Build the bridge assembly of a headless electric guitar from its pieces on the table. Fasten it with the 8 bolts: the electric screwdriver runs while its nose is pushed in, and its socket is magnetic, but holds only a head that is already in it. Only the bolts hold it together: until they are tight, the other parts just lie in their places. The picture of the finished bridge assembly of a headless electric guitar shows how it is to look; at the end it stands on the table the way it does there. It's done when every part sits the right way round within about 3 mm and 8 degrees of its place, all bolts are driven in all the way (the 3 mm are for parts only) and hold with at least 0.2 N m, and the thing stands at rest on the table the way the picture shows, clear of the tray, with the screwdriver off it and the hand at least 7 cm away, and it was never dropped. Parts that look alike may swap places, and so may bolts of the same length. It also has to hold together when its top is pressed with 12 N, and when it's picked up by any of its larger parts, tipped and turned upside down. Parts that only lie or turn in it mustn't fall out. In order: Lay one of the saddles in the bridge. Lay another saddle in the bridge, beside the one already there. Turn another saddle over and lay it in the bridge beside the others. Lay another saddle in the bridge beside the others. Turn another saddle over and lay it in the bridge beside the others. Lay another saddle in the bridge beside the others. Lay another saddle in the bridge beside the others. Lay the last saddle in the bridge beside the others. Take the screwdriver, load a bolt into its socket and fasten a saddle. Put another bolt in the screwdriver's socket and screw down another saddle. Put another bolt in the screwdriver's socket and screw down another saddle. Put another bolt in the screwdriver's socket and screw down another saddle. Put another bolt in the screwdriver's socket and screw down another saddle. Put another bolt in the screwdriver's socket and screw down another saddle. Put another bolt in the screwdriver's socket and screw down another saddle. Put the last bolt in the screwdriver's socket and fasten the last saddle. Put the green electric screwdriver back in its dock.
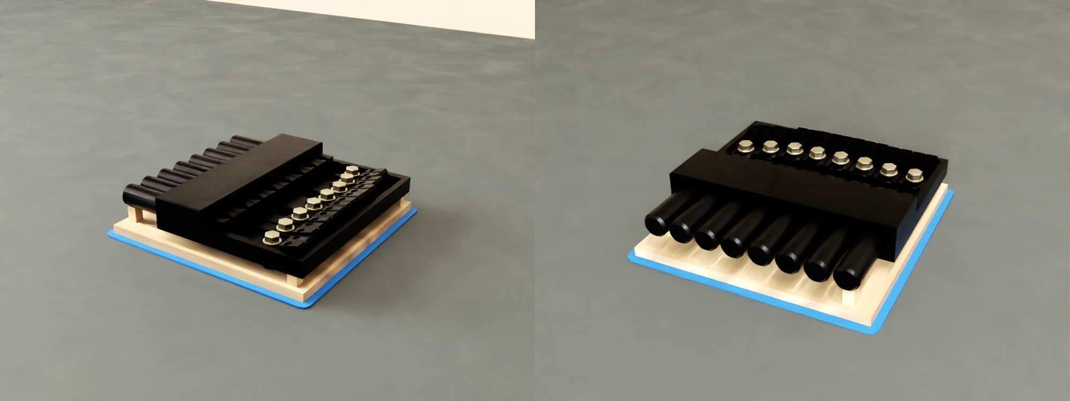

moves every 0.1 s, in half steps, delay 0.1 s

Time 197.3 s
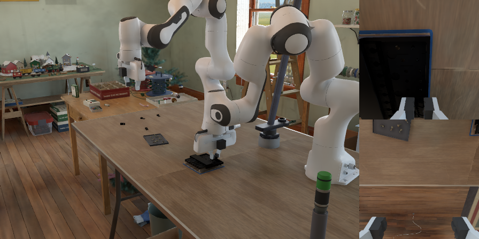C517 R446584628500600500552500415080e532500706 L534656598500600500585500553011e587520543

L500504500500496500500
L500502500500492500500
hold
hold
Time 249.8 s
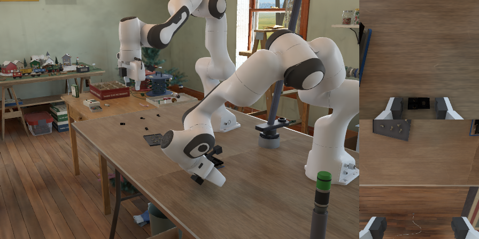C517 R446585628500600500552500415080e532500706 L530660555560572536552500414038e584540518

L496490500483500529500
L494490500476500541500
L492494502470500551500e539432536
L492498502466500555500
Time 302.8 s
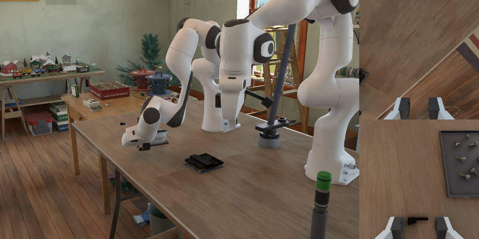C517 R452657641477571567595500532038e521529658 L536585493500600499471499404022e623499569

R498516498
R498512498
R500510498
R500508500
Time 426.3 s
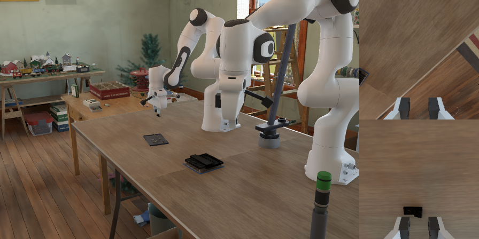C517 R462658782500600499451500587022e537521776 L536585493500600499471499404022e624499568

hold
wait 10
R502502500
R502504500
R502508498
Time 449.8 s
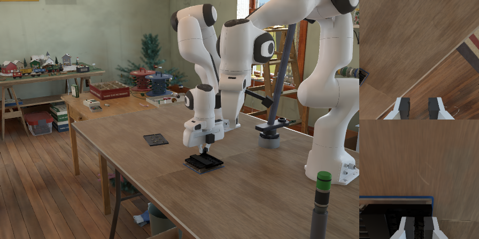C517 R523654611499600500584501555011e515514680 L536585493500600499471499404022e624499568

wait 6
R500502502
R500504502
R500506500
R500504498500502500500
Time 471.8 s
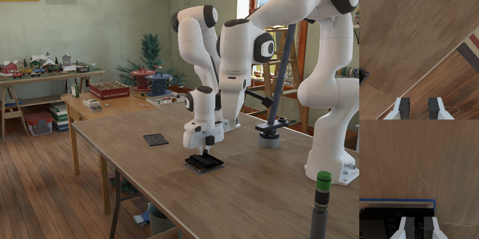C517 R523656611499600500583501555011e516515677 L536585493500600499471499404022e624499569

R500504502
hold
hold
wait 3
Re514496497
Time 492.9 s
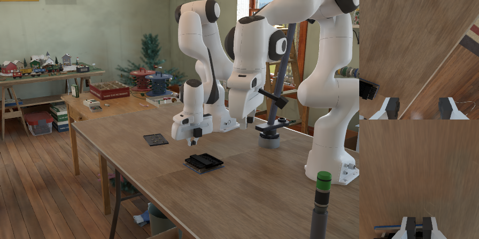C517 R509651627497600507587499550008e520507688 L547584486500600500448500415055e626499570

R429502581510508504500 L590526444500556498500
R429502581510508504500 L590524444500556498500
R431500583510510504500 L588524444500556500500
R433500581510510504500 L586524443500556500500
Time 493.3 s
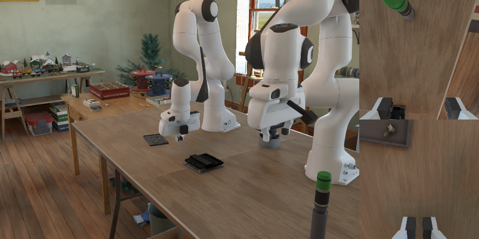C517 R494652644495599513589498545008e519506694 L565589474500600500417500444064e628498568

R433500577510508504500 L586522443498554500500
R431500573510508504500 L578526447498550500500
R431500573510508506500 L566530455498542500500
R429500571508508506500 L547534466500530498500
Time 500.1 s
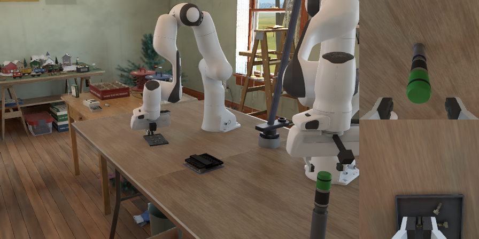C517 R458658683490595530595500531008e505510703 L590605456500600500400500498064e631499553

R500514500 L500540500
R500508500 L500528500
R500506500 L500516500
hold
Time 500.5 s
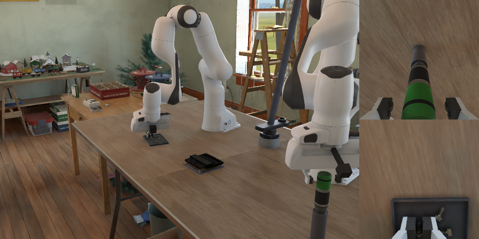C517 R458661683490595530595500531008e502512701 L590613456500600500400500498064e630500548

R500500500500500500492 L500502500500500500460
R500500500 L500500500500500500460
L500500500500500500460
L500500500500500500460
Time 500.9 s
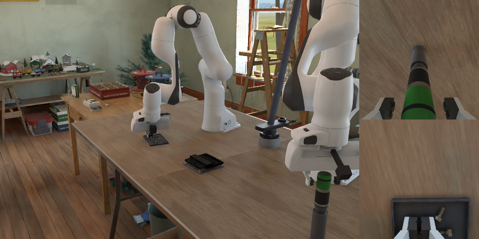C517 R458661683490595530595500531003e502512701 L590614456500600500400500498053e630500547

L500500500500500500461
hold
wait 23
R500498500
R500492500 L500496498
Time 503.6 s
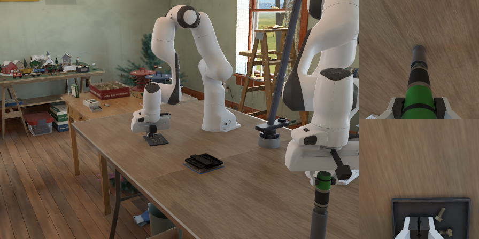C517 R458661683490595530595500531003e502512701 L590614456500600500400500498035e630500547

R500482496498500500500 L502488498
R502470490496500498500 L502476498
R505460474490500496500 L500458498
R508454456484498493500 L498440498
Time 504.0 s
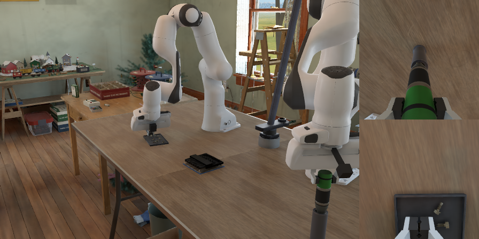C517 R459657682491595528595500531003e505510703 L590612456500600500400500498035e631499549

R513450436476498489500 L498430500
R515448421471498487500 L498428502
R516448409467498485500 L500428502
R518450405467496485500 L500428500
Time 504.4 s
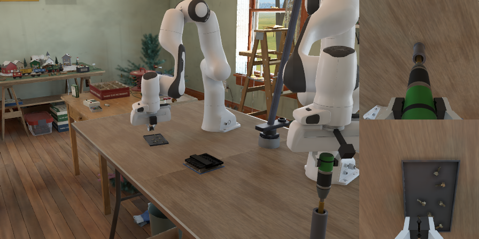C517 R461647670498599513594498533003e514504706 L590599456500600500400500498035e631498556

R522454401465498485500 L494434506
R524460397463498484500 L483442515
R524466393463498484500 L469452531500498500500
R524466393461498484500 L456466546500496500500
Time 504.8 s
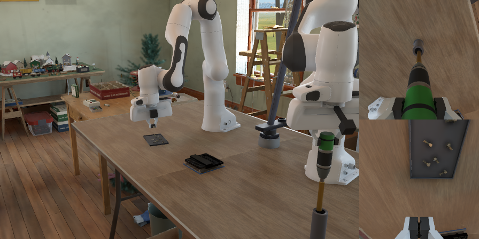C517 R465637649509599487593496536003e521502704 L589585457500600500400500498035e632498563

R522464393461498482500 L444476560500496500500
R520462395461496484500 L433484569500496500500e494504546
R522464397461496484500 L429484577500496500500
R524468397461498484500 L431482579500496500500
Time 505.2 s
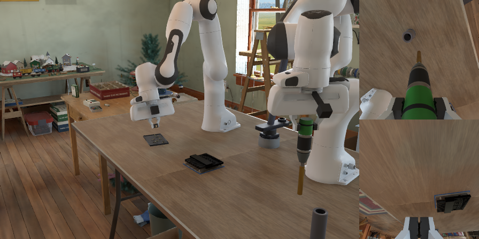C517 R470630626520590462592496539003e519503702 L577580469500600500400500494035e632498572

R522474395461498484500 L433482581500496500500
R518480395461498482500 L433484581502496500500
R516484397461500484500 L433486579502496500500e501506532
R518486401463500484500 L433486575502496500500
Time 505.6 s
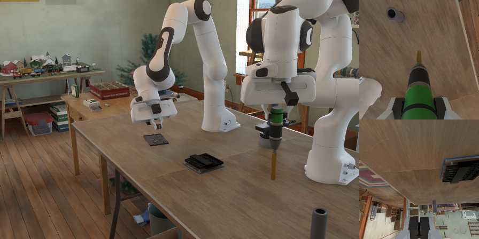C517 R475624604530573439591498542003e510507701 L563577486501600499400500491035e633499581

R522486413468500489500 L431486575500496500500
R517488427476500491500 L431486577500496500500
R512492448484500493500 L431486579500496502500e497504516
R507496468 L427484579500496502500
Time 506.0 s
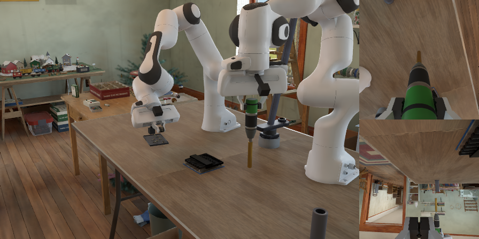C517 R479621585536555425590500543003e498515698 L549575503501600500401501487035e633500585

R503498486 L425482579500496500500
L425484581502496500500e488500496
L427484581
R500502500498500500500 L429482579500496502500
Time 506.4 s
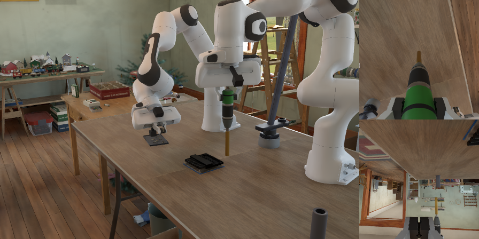C517 R480620581537552423590500543003e496517697 L533572520501600500401501484035e631501586

R500500500 L429482579500496500500
R500500500500500500500 L431484583502496500500e481498481
L431488583502496502500
R500500500 L429490583500496502500
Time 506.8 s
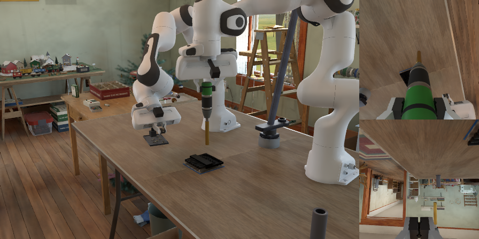C517 R480620581537552423590500543003e496517697 L518568537501600500402501480035e628500583

L431490581500496500500
L431488579500496500500
L433486577502496502500
L435484579502496502500
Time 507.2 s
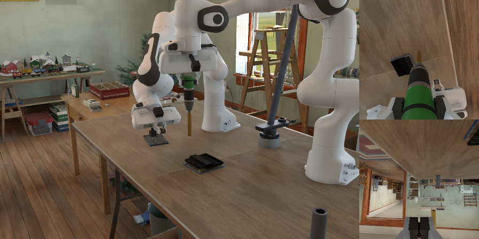C517 R480620581537552423590500543003e496517697 L504566555501600499403501477035e621500572

L435484579
L433486577502498500500
L441494568502496500500
L452500556
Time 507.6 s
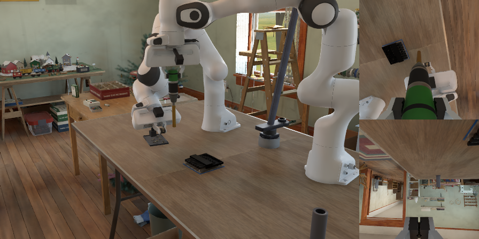C517 R480620581537552423590500543003e496517697 L490563571500600500403500474035e608505551

L466502539500498500500
L481504521
L490502510
hold
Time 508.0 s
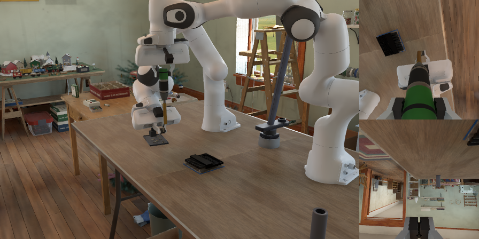C517 R480620581537552423590500543003e496517697 L482564580501600500404501472035e597511548

hold
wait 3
R500500500
hold
hold
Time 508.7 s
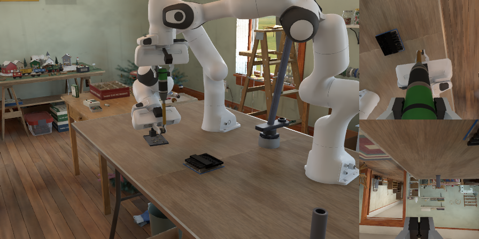C517 R480620581537552423590500543003e496517697 L482564580501600500404501472035e597511548

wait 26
R500500498500494500500
R502498496502488500500
R502496498502484500500
R504494500500478500500
R504494502500476498500
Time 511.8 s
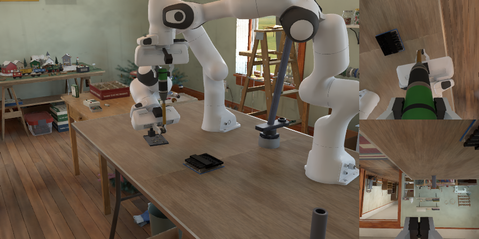C517 R481620580543552426587500550003e496518696 L482564580501600500404501472035e597511548

R504494502500476498500
R504494500498476498500
R502494502498478498500
R502490502498482498500
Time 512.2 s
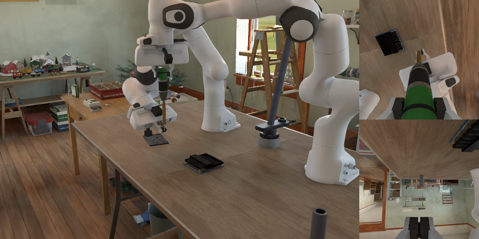C517 R482619581556552435576499565003e494519696 L482564580501600500404500472035e597511548

R500488500498484500500
R500488500500486500500
R498492500500488500500
R498492500500488500500
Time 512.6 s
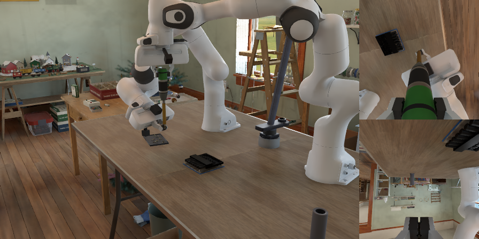C517 R482617581564551442568499574003e493520695 L482564580501600500404501472035e597511548

R500494500500488500500
R500494498500490500500
R500498500500494500500
R500498500
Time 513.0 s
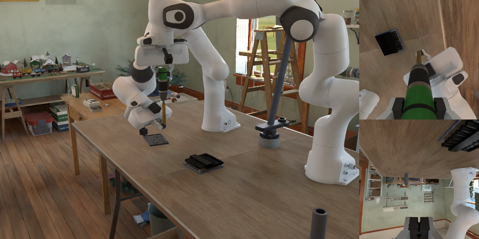C517 R481615581568551448561499579003e492521695 L482564580500600500404500472035e597511548

R500498500500498500500
hold
hold
hold
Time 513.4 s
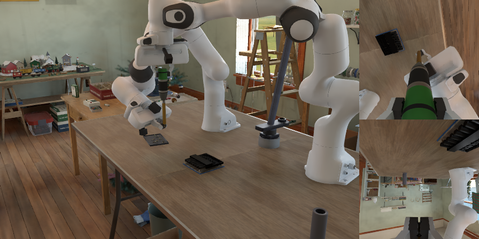C517 R482615581569551449560499580003e492522694 L482564580501600500404501472035e597511548

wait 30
R500500500500500500514
R500500500500500500509
hold
hold
L500498500
hold
R498502500
R494502504
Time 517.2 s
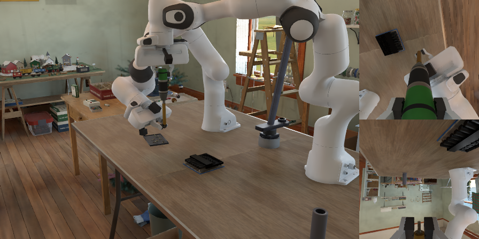C517 R482615581569551449560499580012e492522694 L482564580501600500404501472035e597511548

R490502510
R483504519504504498500 L502496500
R481510531512508494500 L504494500
R482516547524514489500 L516500503
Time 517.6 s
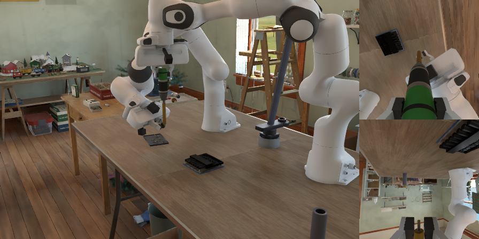C517 R480616583569551449561498579012e492522695 L482564580501600500404501472035e597511548

R486522559537522485503 L532510505
R489528570549530482500 L554528510500500502500e557466518
R493534576557536478500 L571544515
R495534576559538478494 L579550515
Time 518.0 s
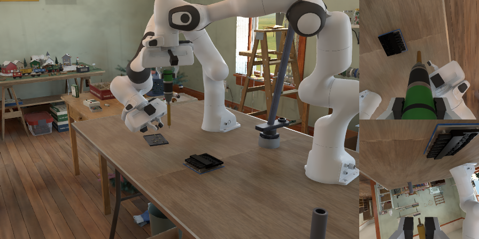C517 R476620595567557452571473565015e495518698 L488567581500600500404500472035e604507550

R497532572555536482500 L580552511
R499530570553538484500 L578556507498500498500e580484659
R499532574557542484500 L580562513
R497534580559546482500 L584558513
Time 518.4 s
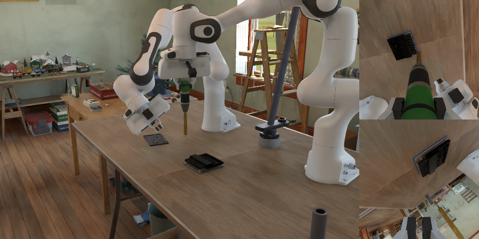C517 R476627610563565458577442525007e501513699 L505579585501600500404501473035e621500575

R497534584559548484500 L589560520
R499534584559550486500 L587558516
R503534582559550488500 L583556515e564516551
R501536584557552488500 L572554513
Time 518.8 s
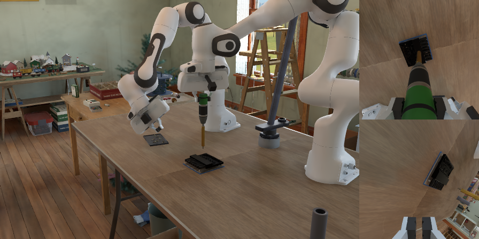C517 R475634628558574466569433471007e506509701 L523592588500600500404500472035e636502592

R501534586554554490500 L554552508498500500500
R501534584554556492500 L536542503
R503534582552558494500 L518526503
R501536580552558496500 L506512502
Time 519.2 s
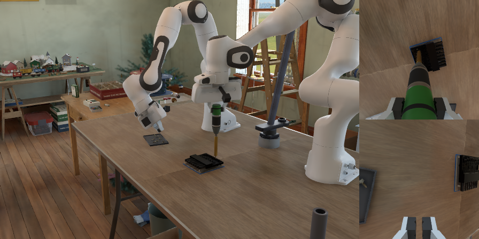C517 R475641646552582475541451423007e510507702 L535603589499600499404499472035e644504597

R499538582550560498500
R499538578546556500500 L500500500
R501536570540550502500
R502534556532540501500
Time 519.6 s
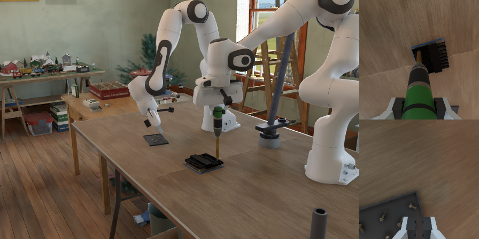C517 R475649663545588484500482402007e511507703 L536605590500600499404500472035e644504597

R500532540522530501500
R499528524514518503500
R500522512
R498514504
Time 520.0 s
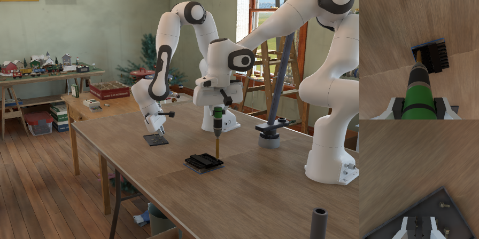C517 R475655672541590489476499403007e508508702 L536605590500600499404500472035e644504597

hold
hold
hold
hold
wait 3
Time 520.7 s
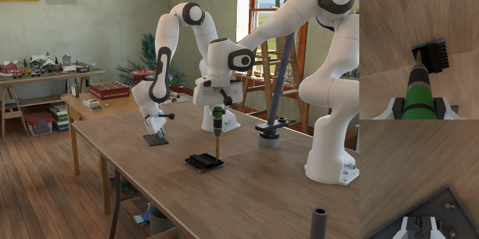C517 R475657672541591490477500403007e506509702 L536605590500600499404500472035e644504597

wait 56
R500502500 L500502500
L500508500
R502506502 L500510500
R500508502500502500500 L500508500
R500510500 L500506500
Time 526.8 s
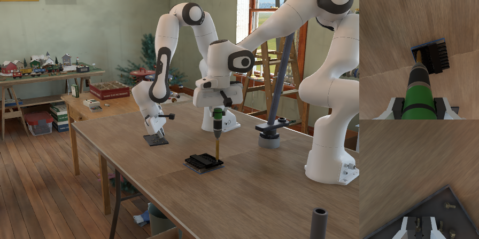C517 R475658672541591490477500403007e506509702 L536607590500600499404500472035e643504596

R500510498500502500500 L500504500
R502508500
R500508500 L500500500
R500506500
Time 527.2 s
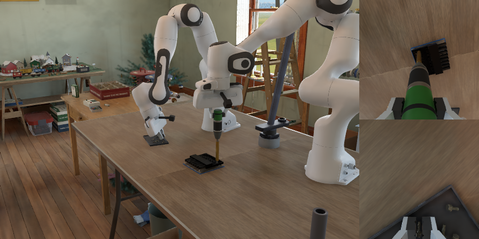C517 R475660672541591489475500403007e504511701 L536608590500600499404500472035e642504596

hold
hold
R500500500500500500493
hold
